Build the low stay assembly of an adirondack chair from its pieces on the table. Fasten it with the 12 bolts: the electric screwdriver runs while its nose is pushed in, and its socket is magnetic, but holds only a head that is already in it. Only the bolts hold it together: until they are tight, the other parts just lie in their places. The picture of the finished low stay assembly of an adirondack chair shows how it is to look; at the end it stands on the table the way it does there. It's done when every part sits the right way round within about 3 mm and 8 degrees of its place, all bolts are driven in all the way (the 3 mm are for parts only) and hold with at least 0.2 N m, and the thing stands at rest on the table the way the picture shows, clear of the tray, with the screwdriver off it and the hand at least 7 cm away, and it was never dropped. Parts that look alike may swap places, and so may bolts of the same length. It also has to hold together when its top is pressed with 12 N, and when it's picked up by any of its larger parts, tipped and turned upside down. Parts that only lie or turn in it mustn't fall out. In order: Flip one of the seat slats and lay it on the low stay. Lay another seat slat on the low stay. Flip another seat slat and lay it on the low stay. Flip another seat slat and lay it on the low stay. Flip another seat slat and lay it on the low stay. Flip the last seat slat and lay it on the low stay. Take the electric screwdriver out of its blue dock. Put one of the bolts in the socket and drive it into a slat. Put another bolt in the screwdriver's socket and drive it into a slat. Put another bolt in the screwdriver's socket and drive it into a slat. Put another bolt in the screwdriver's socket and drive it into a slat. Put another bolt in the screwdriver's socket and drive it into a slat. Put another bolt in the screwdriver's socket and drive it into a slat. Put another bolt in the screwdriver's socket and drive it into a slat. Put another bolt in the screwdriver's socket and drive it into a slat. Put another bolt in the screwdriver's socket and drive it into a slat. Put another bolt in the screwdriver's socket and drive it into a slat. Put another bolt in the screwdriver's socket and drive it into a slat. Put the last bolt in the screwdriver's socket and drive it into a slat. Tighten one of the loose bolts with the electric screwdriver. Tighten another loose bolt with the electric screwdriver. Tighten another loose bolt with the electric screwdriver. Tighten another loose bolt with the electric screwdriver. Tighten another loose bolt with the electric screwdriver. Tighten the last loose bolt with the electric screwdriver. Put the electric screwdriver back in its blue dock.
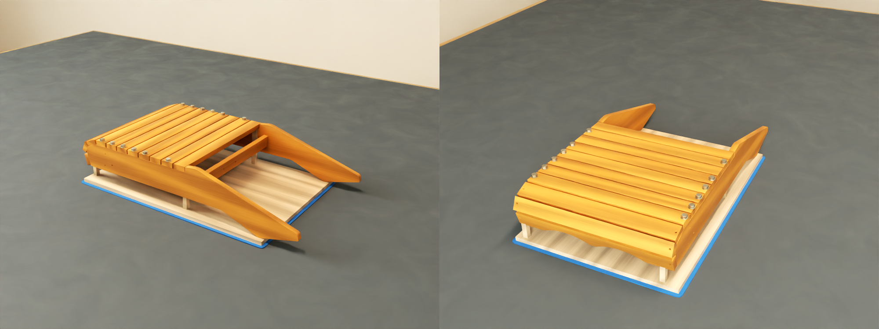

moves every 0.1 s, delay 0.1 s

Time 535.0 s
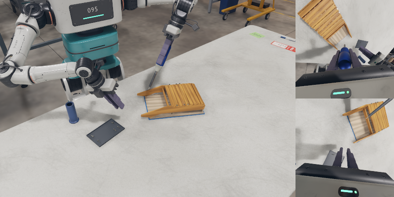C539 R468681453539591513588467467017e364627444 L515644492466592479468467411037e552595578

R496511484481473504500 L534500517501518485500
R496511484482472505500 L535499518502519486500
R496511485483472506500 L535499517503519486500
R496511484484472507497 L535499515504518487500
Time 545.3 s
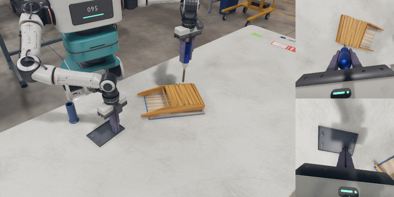C539 R463702438505600496563500577002e387621443 L546651509501600499415500447037e551594583

hold
L500499501
L501499502
L501500502
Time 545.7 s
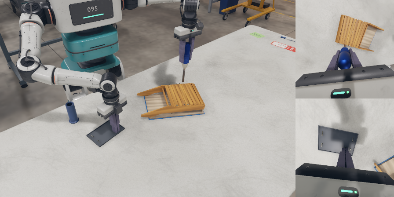C539 R463702438505600496563500577002e387621443 L546651510501600499415500447037e551594583

hold
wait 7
L500499499
L500500499
L500502499
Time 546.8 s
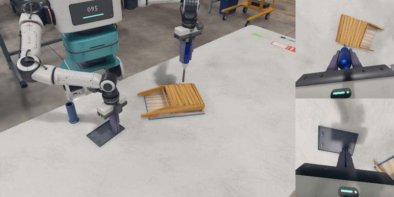C539 R463702438505600496563500577002e387621443 L546652510501600499415500447037e551594584

L500502499
L500502499
L500501499
L500501499
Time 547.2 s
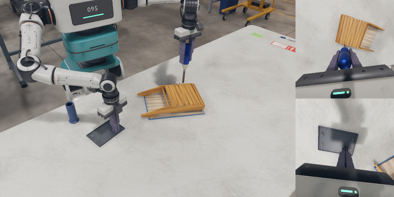C539 R463702438505600496563500577002e387621443 L546653509501600499415500447037e551595583

hold
hold
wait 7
L499499500
L498499500
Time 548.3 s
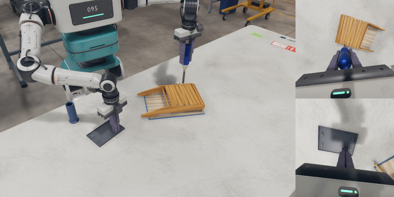C539 R463702438505600496563500577002e387621443 L546653509501600499415500447037e551595583

L498499501
hold
L501500500
hold
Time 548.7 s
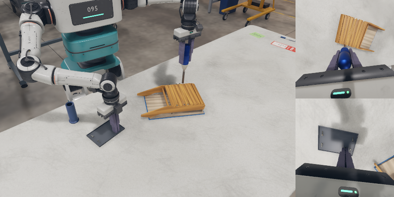C539 R463702438505600496563500577002e387621443 L546653509501600499415500447037e551595584

L501499500
L501499500
hold
hold
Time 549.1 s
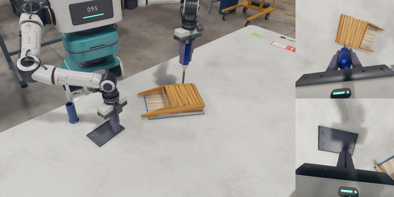C539 R463702438505600496563500577002e387621443 L546653509501600499415500447037e551595584

hold
hold
hold
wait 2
R500500500 L500500500
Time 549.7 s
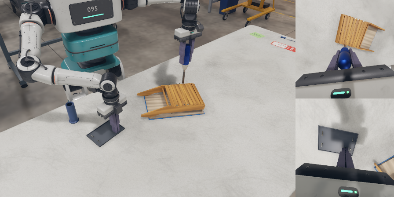C539 R463702438505600496563500577002e387621443 L546653509501600499415500447037e551595584

R499491501500502499500 L500502500
R500481503501506498500 L500504500
R503480508504515496500 L500505501
R506486513507524493500
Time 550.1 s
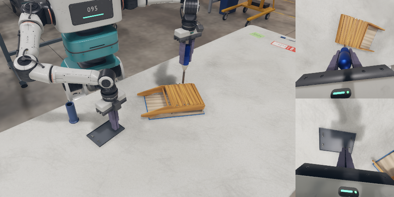C539 R464695440508600498572496569002e384619442 L546654509501600499415500447037e551595584

R507488516509529492500 L500504500
R507488517510531492500
R506488516511531493500
R506489516513531494500
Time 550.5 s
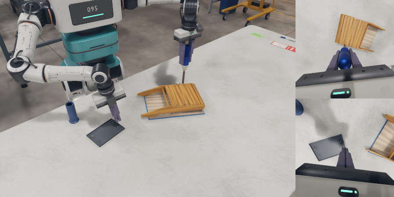C539 R466690446520598506594479529002e377622442 L546654509501600499415500447037e551595583

R507489516514530494500
R507488516515530495500
R507487516516530496500
R507487517517529496500
